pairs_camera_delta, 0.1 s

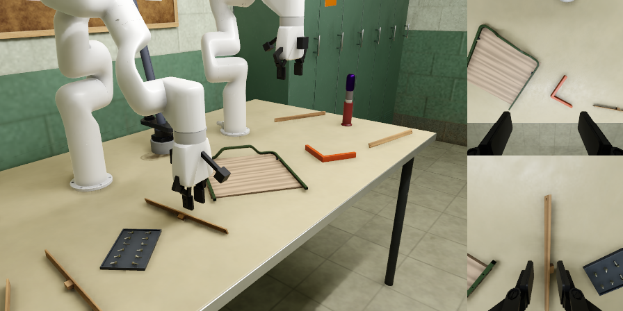R -99 102 946, 2 93 37, -58 31 -75, 34. L 187 -272 1266, 2 93 37, 68 -28 68, 89. Camera 512, -2 -93 -37

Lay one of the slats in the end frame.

R: position x=+0 y=+10 z=+4 grip=+1
